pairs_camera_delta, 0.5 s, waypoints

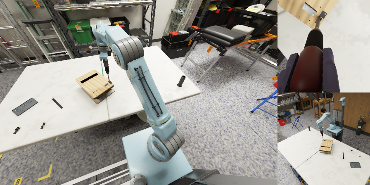R -239 -220 674, -13 66 74, -13 -75 65, 34. Base. Camera 672, 0 -62 -78

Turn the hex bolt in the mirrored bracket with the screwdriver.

position x=-3 y=+0 z=+2 rotation rx=+0.1 ry=-3.8 rz=-5.5 grip=-9
